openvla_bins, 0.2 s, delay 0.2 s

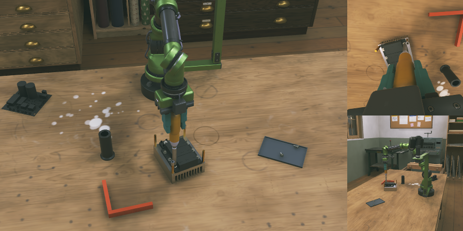R 2 27 1237, 0 75 66, -92 26 -28, 34. Camera 1070, 0 -75 -66

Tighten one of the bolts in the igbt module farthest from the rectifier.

128 130 130 128 128 128 0
